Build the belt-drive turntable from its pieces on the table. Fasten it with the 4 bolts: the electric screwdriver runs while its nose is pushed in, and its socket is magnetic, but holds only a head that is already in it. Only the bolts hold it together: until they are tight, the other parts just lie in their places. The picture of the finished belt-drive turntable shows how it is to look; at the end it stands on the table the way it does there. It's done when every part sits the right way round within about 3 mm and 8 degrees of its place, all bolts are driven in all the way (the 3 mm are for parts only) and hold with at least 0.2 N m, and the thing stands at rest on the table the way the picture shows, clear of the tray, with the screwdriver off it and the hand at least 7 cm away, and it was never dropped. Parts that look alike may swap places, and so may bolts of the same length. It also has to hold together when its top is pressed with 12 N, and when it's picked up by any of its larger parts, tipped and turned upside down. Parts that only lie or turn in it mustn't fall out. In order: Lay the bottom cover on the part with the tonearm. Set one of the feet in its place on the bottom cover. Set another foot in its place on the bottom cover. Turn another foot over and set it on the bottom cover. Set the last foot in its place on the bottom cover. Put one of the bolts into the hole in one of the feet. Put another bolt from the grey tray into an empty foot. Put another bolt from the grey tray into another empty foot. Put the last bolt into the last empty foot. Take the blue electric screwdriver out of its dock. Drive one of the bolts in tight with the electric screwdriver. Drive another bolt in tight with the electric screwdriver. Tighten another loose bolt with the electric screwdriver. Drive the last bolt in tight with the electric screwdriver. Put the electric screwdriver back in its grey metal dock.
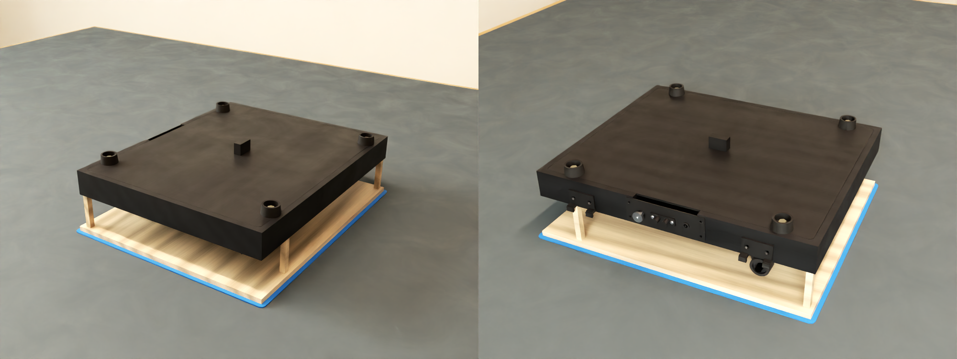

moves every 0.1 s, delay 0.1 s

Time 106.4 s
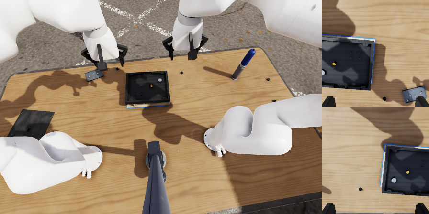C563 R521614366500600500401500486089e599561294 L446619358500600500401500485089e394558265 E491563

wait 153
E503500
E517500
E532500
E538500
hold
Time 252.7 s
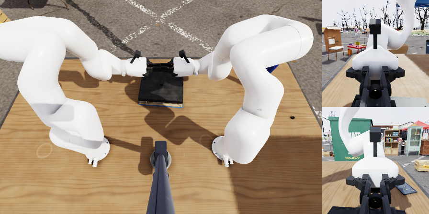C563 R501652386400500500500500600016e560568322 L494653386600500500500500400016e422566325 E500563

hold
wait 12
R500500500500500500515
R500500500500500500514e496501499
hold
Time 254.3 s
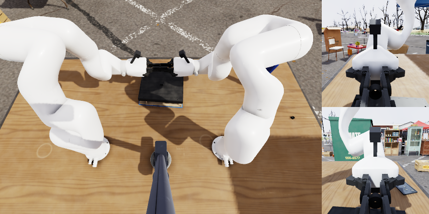C563 R501652386400500500500500600016e560568322 L495653386600500500500500400015e422566325 E500563

hold
hold
R503501500 L500500500
R508501501
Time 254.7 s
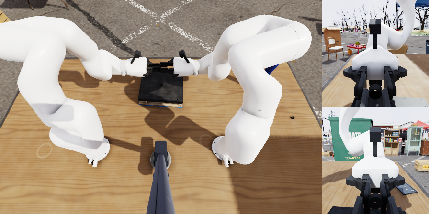C563 R501652386400500500500500600031e559568322 L495653386600500500500500400015e422566325 E500563

R516501501
R525501500
R530501500
R528499500
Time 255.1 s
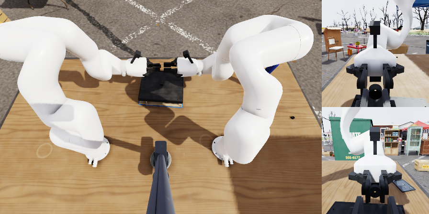C563 R508653386400500500500500600031e561568323 L495653386600500500500500400015e422566325 E500563

R522499499
R517499500
R509500499
R504500500
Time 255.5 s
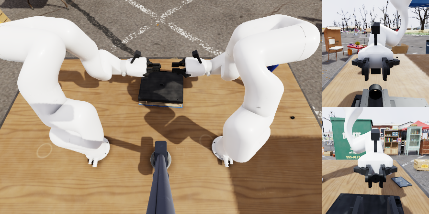C563 R518653386400500500500500600031e564568325 L495653386600500500500500400015e422566325 E500563

R500500500
hold
hold
hold
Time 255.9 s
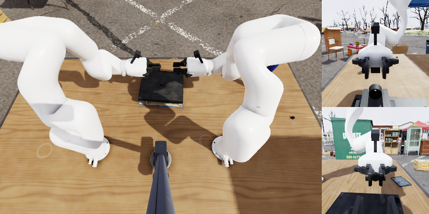C563 R519653386400500500500500600031e564568325 L495653386600500500500500400015e422566325 E500563

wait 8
R501499500 L500500499500500501500
R503497499500501499500 L498501498500500504500
R508496498500502498500 L497503495500500509500
R517497494500503495500 L493506490500500517500
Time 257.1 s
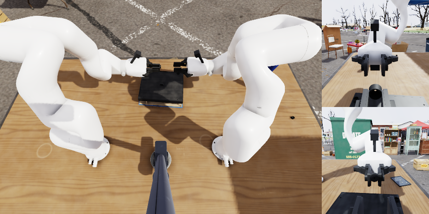C563 R520652386400501501501500600031e564568324 L494653386600504500500500400015e422566324 E500563

R527499490500506492500 L490508484500500524500
R538503488499508490500 L486510481500499530500
R545507484498510488500 L485511477500500535500
R547509485498510487500 L484511477500500537500
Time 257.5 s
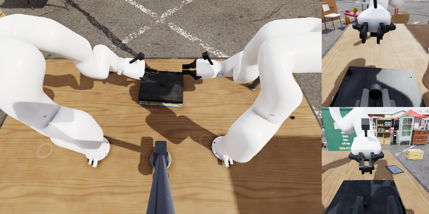C563 R533653382401513510511501599031e573562315 L489657378592539500500500400015e421559307 E500563

R545509485498509487500 L483511477500500537500
R550509485497510487500 L481511476500500538500
R550509485497510486500e543503440 L481511476501500538500
R551509486496511486500 L483510476501501538500
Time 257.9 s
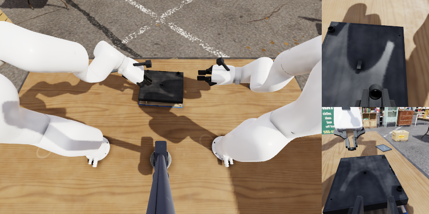C563 R557657374409533526528501596031e596558288 L481662367553585500501499400015e417557283 E500563

R550510486495510486500 L484510477500501536500
R551510485495510486500 L485511480500500532500
R552510484494511487500 L487512484500500526500
R550510484494511487500 L491511490500500518500
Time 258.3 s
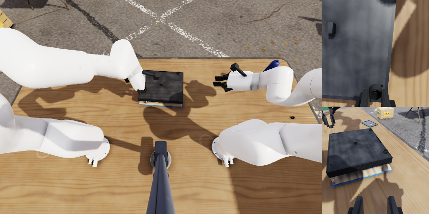C563 R576660368421549536542500591031e600561271 L475666359514599500500500400015e419557278 E500563

R550510484493510487500 L494511493500500511500
R549509483492510488500 L498509496
R549509484492510489500 L500506499
R547508485492509489500
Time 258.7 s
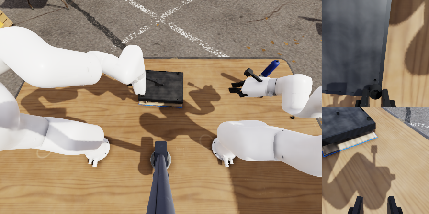C563 R598665361438566542556500583031e593563261 L473670357501600500501500400015e421557280 E500563

R547508486492510490500
R549508485491510490500
R551509484490510490500
R551508483490511490500
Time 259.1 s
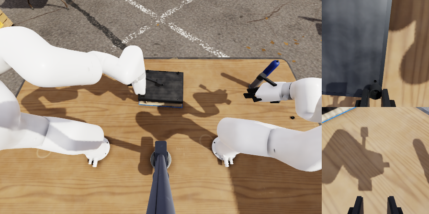C563 R619668354455579542568500573031e587562262 L473671357501600500500500400015e422557280 E500563

R550509482489511490500
R551508484489511490500
R551508485489510491500
R552508484488510492500
